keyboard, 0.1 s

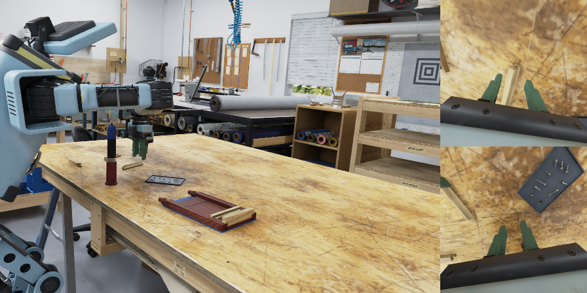R -317 339 1512, -1 100 -1, 72 0 -69, 28. L -355 396 1696, -8 100 5, 87 10 -48, 46. Base. Camera 447, 1 19 98, 100 -6 0

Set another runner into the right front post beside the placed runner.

L> a1 f3
